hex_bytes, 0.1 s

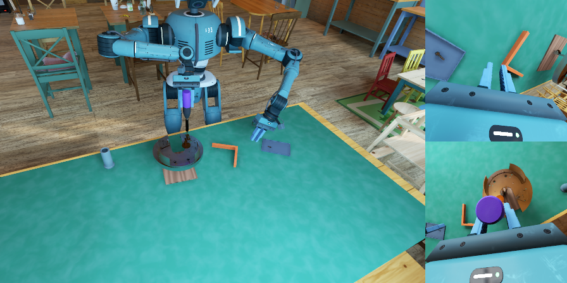R -75 595 905, 5 82 -57, -100 0 -9, 35. L 253 792 938, -41 89 -20, -86 -45 -22, 17. Base. Camera 876, 4 66 75, 100 -6 0

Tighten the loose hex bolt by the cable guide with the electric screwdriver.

800800800800800800FE68127497F18ED80B6A2D81800800800
